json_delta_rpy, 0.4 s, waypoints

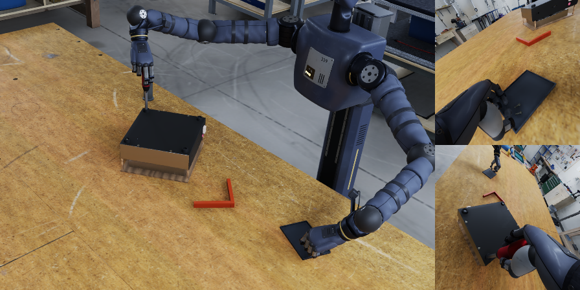R 648 -315 248, -2 -9 -100, 29 95 -10, 21, tips 15 31 123, 24 66 125, 7 67 125, -10 43 56, -22 42 51. L 504 480 12, -16 -23 -96, -83 55 0, 3, tips 18 -34 106, 18 -60 108, 6 -43 74, -10 -40 66, -21 -39 59. Base. Camera 1475 1273 1152, -49 -67 -55, -83 56 6

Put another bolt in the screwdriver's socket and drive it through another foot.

{"right": {"position": {"x": -0.3, "y": -0.9, "z": -6.1}, "rotation": {"roll": -0.2, "pitch": 0.5, "yaw": 0.0}, "grip": 0.07, "thumb": {"thumb_x": 5.8, "thumb_y": 35.0, "thumb_z": -16.0}, "index": {"index_x": -2.5, "index_y": -16.3, "index_z": -5.2}, "middle": {"middle_x": -0.7, "middle_y": -16.7, "middle_z": -6.3}, "ring": {"ring_x": -0.1, "ring_y": -0.5, "ring_z": 0.0}, "little": {"little_x": 0.6, "little_y": -0.8, "little_z": 0.5}}, "left": {"position": {"x": -3.6, "y": -3.6, "z": -14.7}, "rotation": {"roll": 0.1, "pitch": 0.0, "yaw": 0.0}, "thumb": {"thumb_x": 0.0, "thumb_y": 0.9, "thumb_z": 0.6}, "index": {"index_x": 0.0, "index_y": 0.3, "index_z": -0.1}, "middle": {"middle_x": 0.0, "middle_y": -0.1, "middle_z": -0.2}, "little": {"little_x": 0.2, "little_y": 0.0, "little_z": 0.1}}}
